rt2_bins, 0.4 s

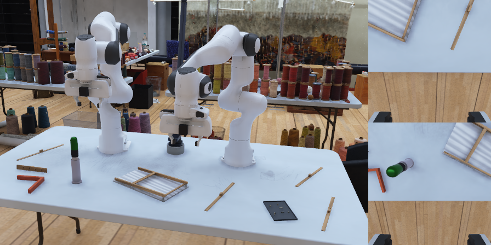R 524 -257 394, 0 0 -100, 0 100 0, 80. L 614 183 296, 0 0 -100, 0 100 0, 80. Camera 1976 465 808, -93 -20 -30, -21 98 2

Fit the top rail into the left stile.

0 127 125 130 128 128 128 128 128 128 128 128 128 128 0
